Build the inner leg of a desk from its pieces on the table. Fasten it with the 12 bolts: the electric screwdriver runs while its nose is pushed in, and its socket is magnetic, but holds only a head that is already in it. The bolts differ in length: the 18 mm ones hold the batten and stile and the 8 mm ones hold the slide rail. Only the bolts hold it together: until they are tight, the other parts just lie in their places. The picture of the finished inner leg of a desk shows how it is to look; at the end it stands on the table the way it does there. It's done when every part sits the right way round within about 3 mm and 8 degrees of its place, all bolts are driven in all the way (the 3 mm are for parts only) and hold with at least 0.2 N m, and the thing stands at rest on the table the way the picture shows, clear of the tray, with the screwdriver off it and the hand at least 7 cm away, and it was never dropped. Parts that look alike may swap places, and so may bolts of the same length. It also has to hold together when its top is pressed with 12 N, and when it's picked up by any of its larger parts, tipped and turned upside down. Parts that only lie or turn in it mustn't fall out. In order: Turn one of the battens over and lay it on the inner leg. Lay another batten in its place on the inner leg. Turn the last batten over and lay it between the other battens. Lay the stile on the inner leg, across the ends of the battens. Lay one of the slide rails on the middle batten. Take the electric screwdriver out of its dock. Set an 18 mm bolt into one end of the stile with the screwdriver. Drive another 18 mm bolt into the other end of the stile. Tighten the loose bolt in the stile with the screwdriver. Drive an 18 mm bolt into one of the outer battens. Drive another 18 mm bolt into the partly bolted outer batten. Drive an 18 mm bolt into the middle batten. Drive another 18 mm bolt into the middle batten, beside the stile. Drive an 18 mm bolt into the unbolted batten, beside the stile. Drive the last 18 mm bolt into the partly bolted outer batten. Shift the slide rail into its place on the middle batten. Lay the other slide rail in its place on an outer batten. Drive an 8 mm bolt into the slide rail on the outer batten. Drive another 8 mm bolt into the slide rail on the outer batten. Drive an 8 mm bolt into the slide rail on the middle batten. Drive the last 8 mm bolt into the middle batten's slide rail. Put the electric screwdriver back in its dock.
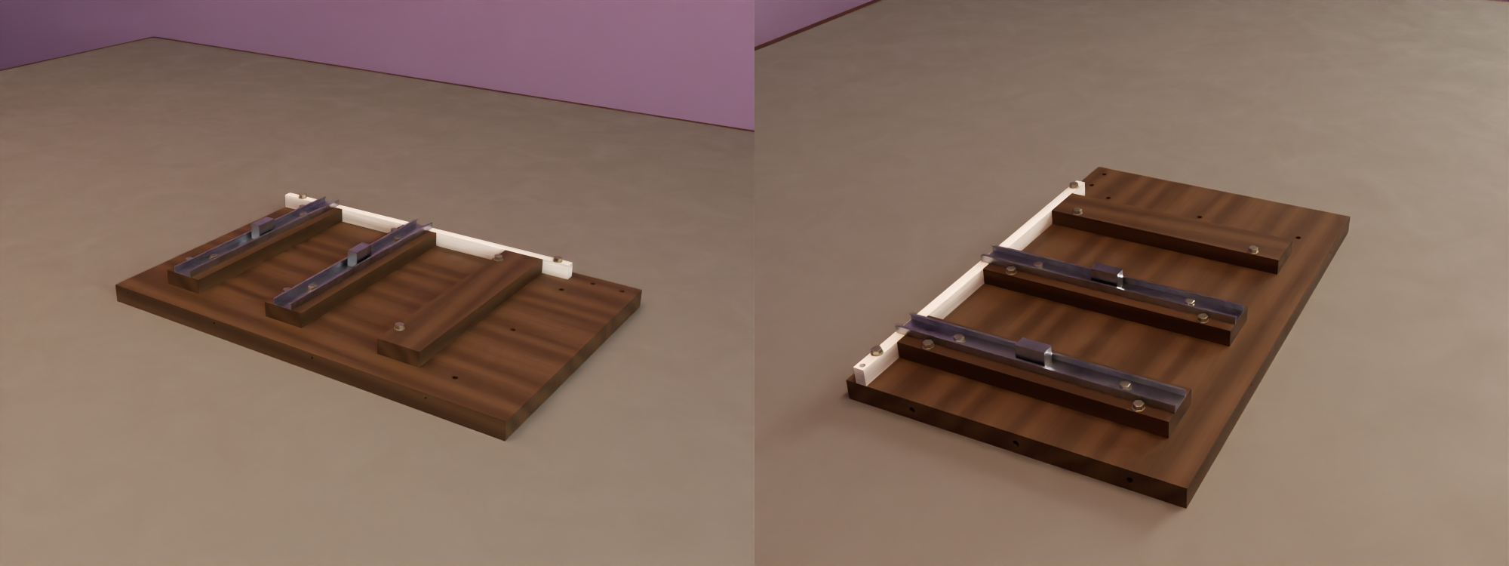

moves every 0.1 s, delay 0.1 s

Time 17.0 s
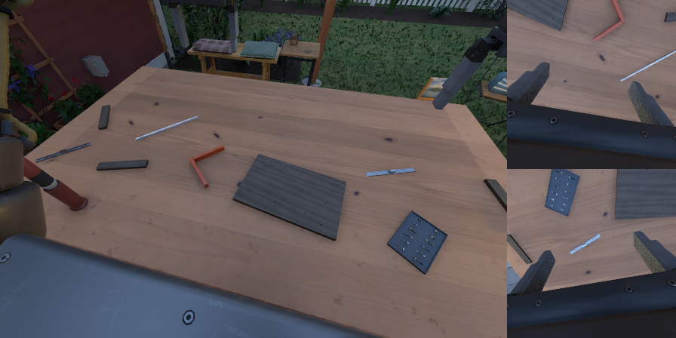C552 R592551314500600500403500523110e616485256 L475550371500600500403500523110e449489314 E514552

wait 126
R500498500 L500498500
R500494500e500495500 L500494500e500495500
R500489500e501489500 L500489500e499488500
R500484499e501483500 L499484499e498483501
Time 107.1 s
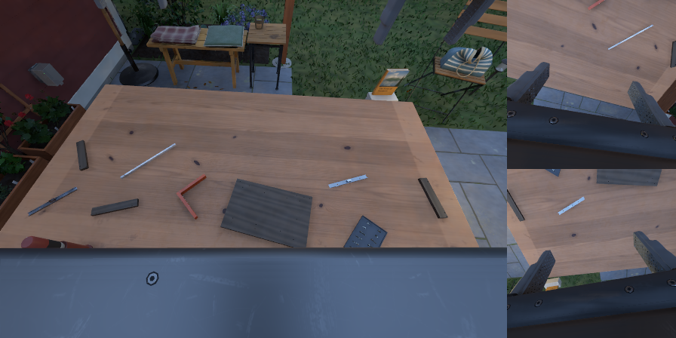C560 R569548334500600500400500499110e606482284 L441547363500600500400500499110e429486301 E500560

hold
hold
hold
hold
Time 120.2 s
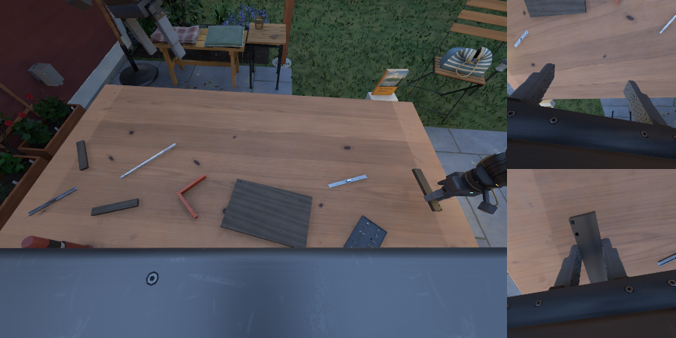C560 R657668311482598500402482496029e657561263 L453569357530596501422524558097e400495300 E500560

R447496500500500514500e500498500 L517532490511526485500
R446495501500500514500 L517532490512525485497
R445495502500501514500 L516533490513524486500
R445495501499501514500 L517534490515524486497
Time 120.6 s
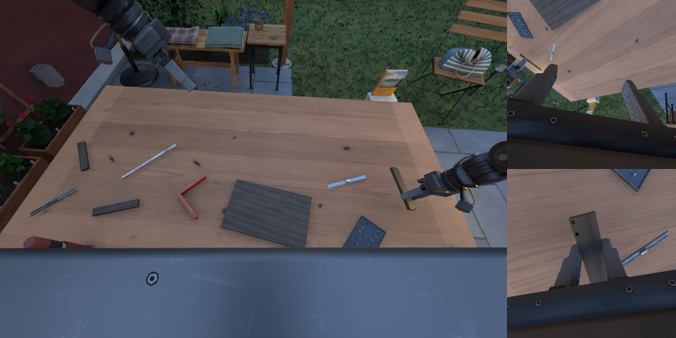C560 R635667311463593500407463496029e657561263 L460584353549587501455525586090e387508302 E500560

R447495502499500514500 L517533490516523486500e482533501
R447496502500500514500e498505506 L516533490517522486496
R447495502500500514500 L516533490518521486500
R446493502500500514500 L516532491519520485497
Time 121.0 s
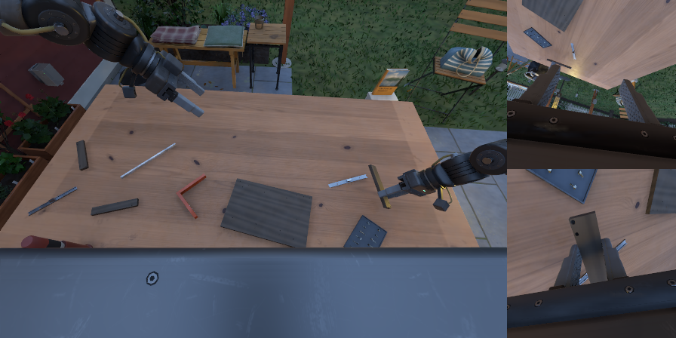C560 R612664312446584499416446497029e656563264 L467596348566575501490507599083e379521303 E500560

R446494502500500514500 L515533491521519485500
R447494503500501514500 L514533490522518486497
R447495504500501514500 L514533490523517486500
R447496502500500514500 L515532491523516486497
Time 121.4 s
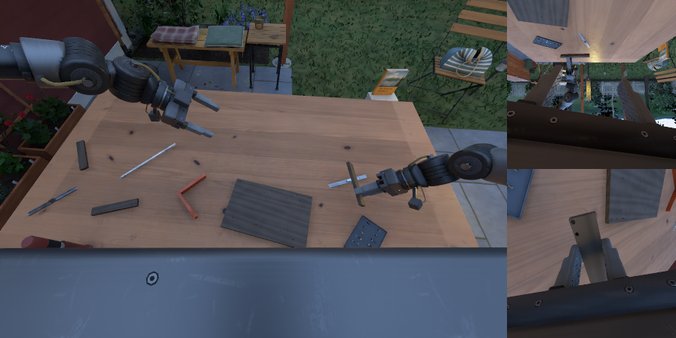C560 R590661313431572499428431498029e655566268 L474610344580560501517476596077e375537304 E500560

R447495501500500514500e491515515 L514533491524514486500e498546501
R447494501500501514500 L513533491525513486496
R448494501500501514500 L512531491525512486500
R448495501500500514500 L513531490525511486497
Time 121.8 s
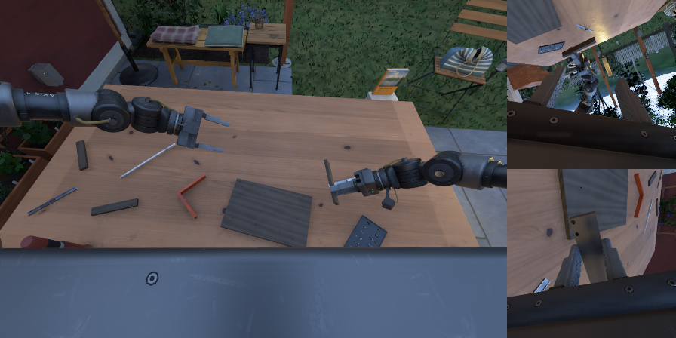C560 R567659313418557499443418498029e651573273 L480623341591542501527440575070e375556305 E500560

R449494501500500514500 L514531489526509486500
R450493502499501514500 L515531490527507486497
R449492501499501513500e481524515 L515531490527506486500
R448493501500500513500 L514530490527505486500
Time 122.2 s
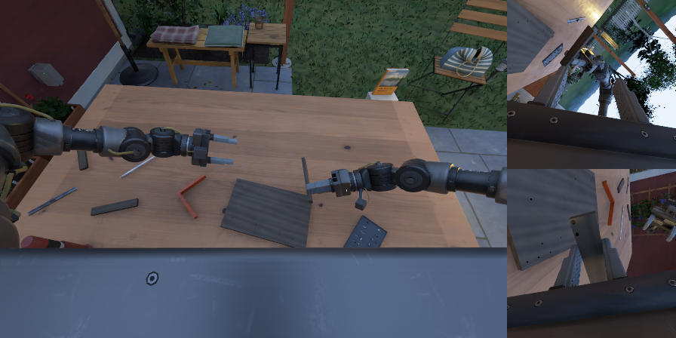C560 R545656314408539499461408500029e644583279 L487636336598522501519411542064e379575305 E500560

R449493501500500514500 L511526491523503488500
R450493502500500514500 L508522492518501491496
R449493501500501513500e471530512 L508517494516500492500
R450495501500501513500 L507514495514500493500
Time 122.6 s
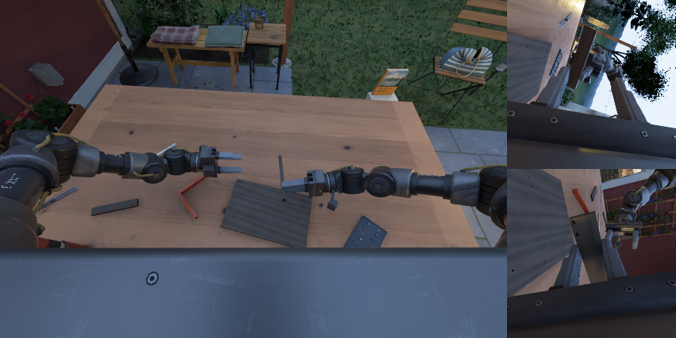C560 R522653315402520499480402500029e634595285 L491647333600505501505401511060e387593303 E500560

R458496500500501511500 L505509497509500496500
R467496500500500509500 L502504499
R474496501500500507500
R477497501500500506500
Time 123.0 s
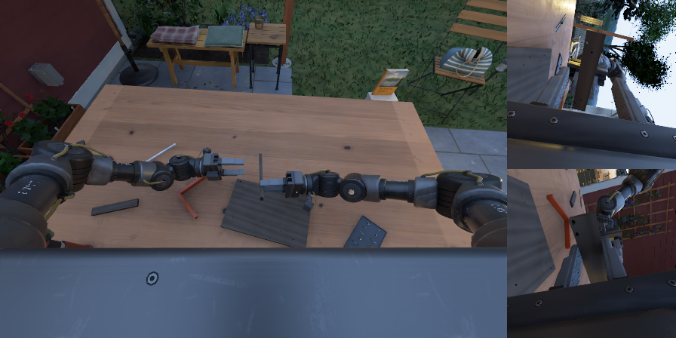C560 R506652315400504499496400500029e622607288 L493650332600500501500400500060e391600302 E500560

R485498502500501504500
R494500500
R499500500
hold
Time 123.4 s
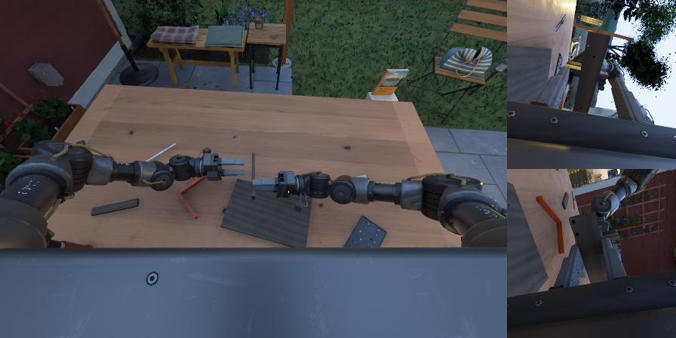C560 R500651315400500500500400500029e617612289 L493650332600500501500400500060e391600302 E500560

hold
hold
hold
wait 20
L501500498500500500495
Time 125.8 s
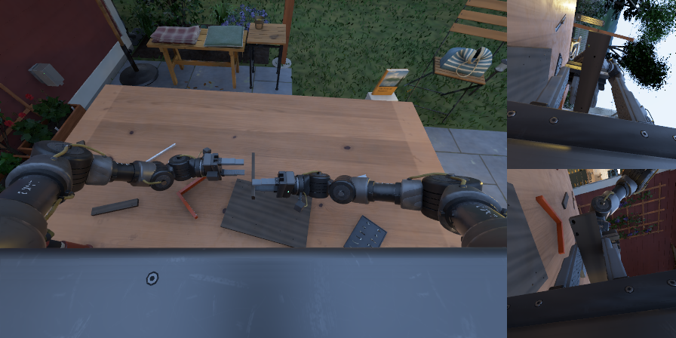C560 R500651315400500500500400500029e617612289 L493650332600500501500400500060e391600302 E500560

L504500495
L509501491500500499489
L516501488e509504504
L519501488
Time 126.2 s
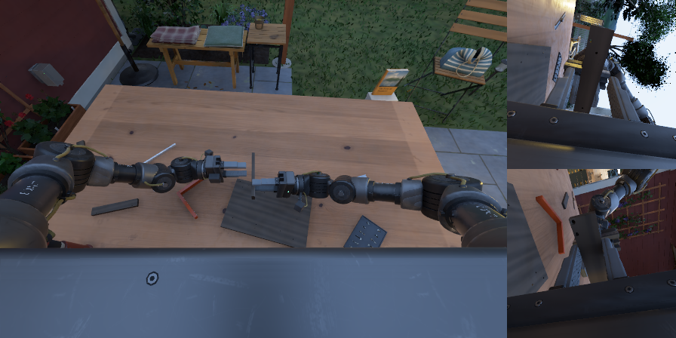C560 R500651315400500500500400500029e617612289 L496651329600499501499400500046e392600302 E500560

R501500500 L515499494
L509500497
L504500499
hold
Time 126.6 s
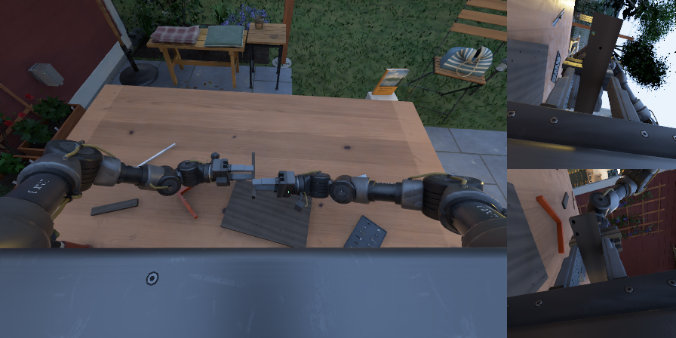C560 R500651315400500500500400500029e617611289 L501650327600499501499400500046e395601303 E500560

hold
L500500500500501500471
hold
L500499500500500500500
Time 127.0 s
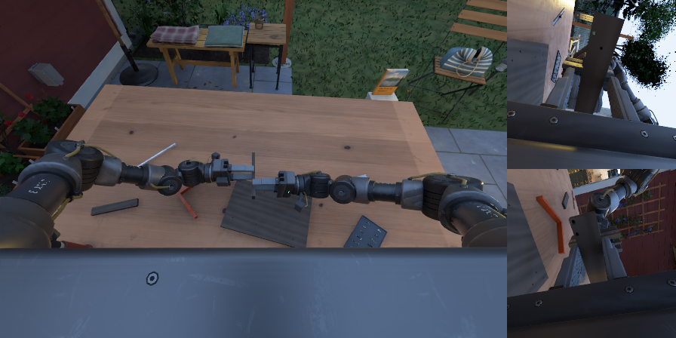C560 R500651315400500500500400500029e617611289 L502651327600499500499400500046e395601303 E500560

hold
hold
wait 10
R500500500500500500517
hold
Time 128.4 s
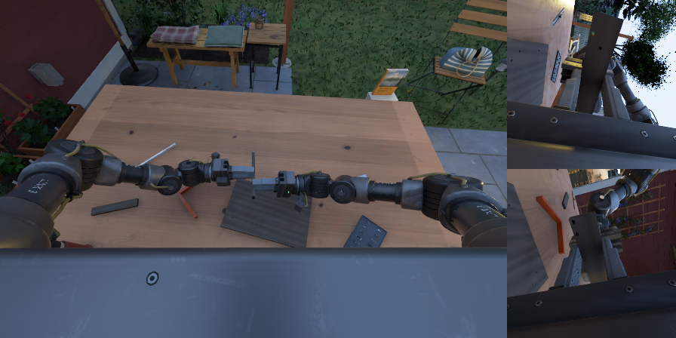C560 R500651315400500500500400500029e617611289 L502650327600499500499400500029e395601303 E500560

hold
hold
L500500500
R504500500
R510499500
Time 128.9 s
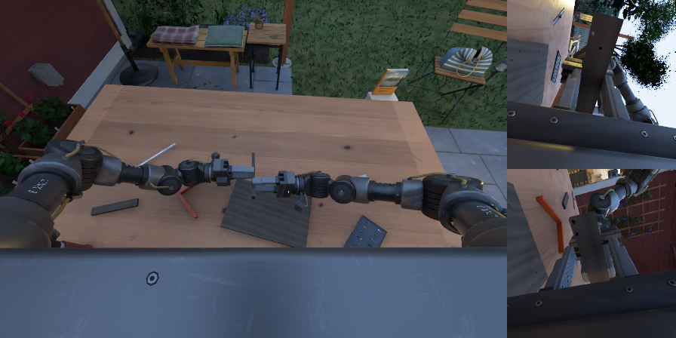C560 R500651315400500500500400500046e617611289 L502650327600499500499400500029e395601303 E500560

R518499499e511491498
R524499499
R522500500
R515500500
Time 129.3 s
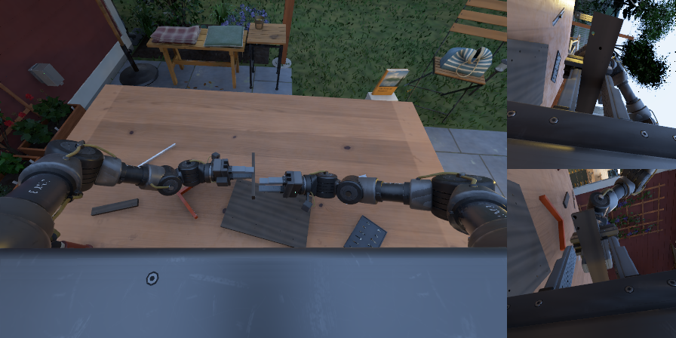C560 R507651315400500500500400500046e621609287 L502651327600499500499400500029e395601303 E500560

R510501501505499498500 L499502499501500504500
R508502502511499494504 L499506497502500510500
R509503503515499491500 L498510495503500518500e489476508
R511504503517499490500 L496514492504501525500e487470510
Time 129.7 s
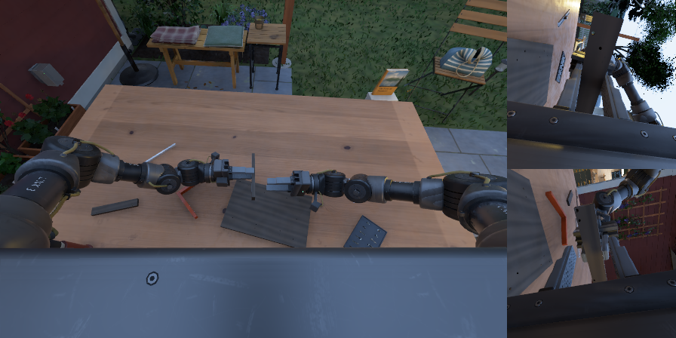C560 R513651316400504499496400492046e625605287 L502652326600506501506400499029e395598305 E500560

R513503503521497488500 L494515490504502529500e491466513
R515504504525495486500 L493516489504502531500e499468515
R516504505526493485500 L493515490504503531500
R518505504526492484500 L493515491504504531500e517473520
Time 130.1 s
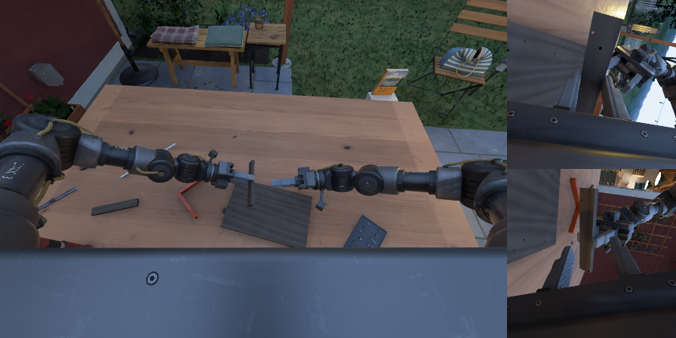C560 R518653317402521499481410462050e629596291 L499658322589545501545411493029e391585310 E500560

R519505505526490484500 L492514492504504531500
R518505505525489484505 L492513491503504530500
R517504505525487484500e502472511 L491513491503504531500
R518505504524486484503 L490513491502505531500
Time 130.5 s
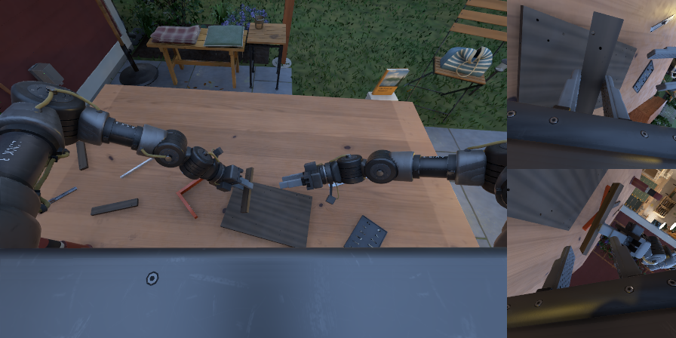C560 R526654319410544499471438428050e633585294 L496664318561579500578440485029e402573319 E500560

R519504505524485484500 L490512491502505531500e568479519
R519504505522483484500 L490513491501504531500e569492511
R519503505521482484500 L491517493501504527500
R518503505520481484500 L493522494500503521500
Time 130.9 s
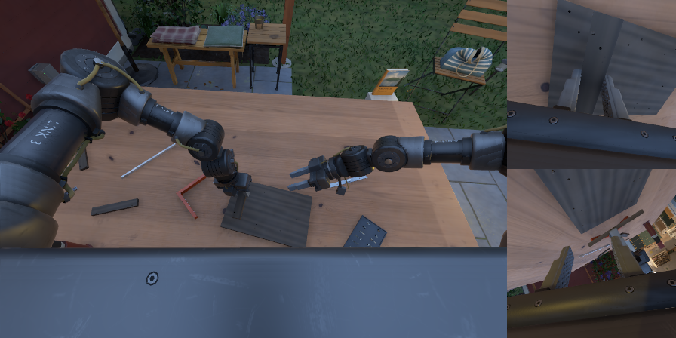C560 R534657321423564499480474406053e633575298 L491671315521598500595480477029e428566327 E500560

R518504503518480484500 L497522495500501512500
R519503504518478484503 L500517497500500505500e513517497
R519503505517477484500e489478515 L500510499
R518502505515477484500e489484513
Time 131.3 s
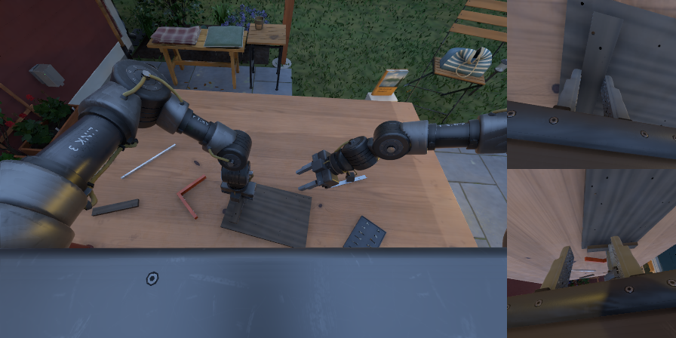C560 R542659324440580499507505400055e630566303 L489679313500600500597500474029e443571326 E500560

R519501505513476483500
R520503504512475483500 L501500499
R520502505511474484500e486489512
R519503504509474484503e487496510
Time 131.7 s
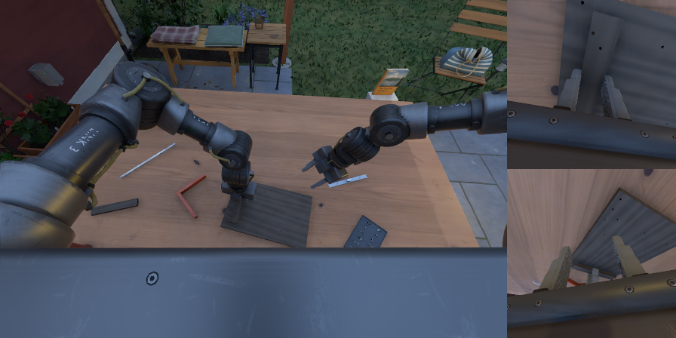C560 R551659326461592500545519413056e625558309 L489679313500600500597500474029e443571326 E500560

R520503504507474484500
R520503505506473484500
R518501505504475486500e482493512
R515500504503479488500
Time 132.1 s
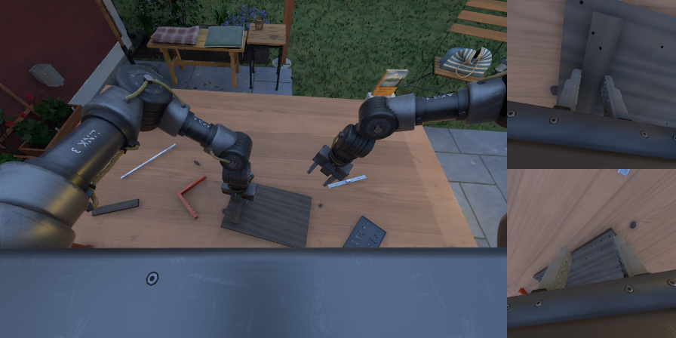C560 R560661328483599500579513440059e619556314 L490680313500600500597500474029e443572326 E500560

R512501502501483490500e490503506
R511501502501486491500
R507500501500491494500
hold
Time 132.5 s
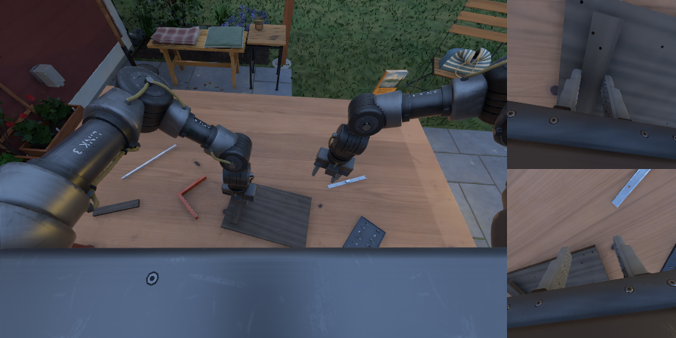C560 R565663329499600500593501464059e614557316 L490682313500600500597500474029e444573326 E500560

hold
hold
hold
hold
hold
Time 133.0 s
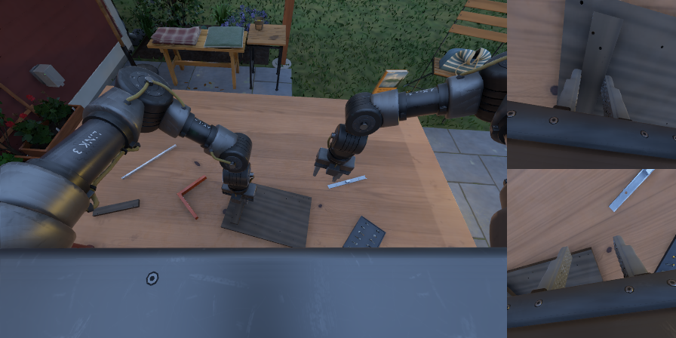C560 R566663329501600500594499467059e613557317 L490682313500600500597500474029e444573326 E500560

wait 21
L500503500
L500506500
L500506500
L500504500e497508498
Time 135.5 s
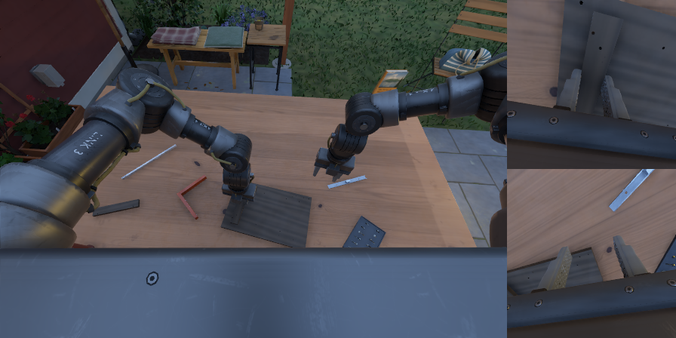C560 R566662329501600500594499467059e613557317 L490683313500600500597500474029e444574325 E500560

hold
hold
hold
hold
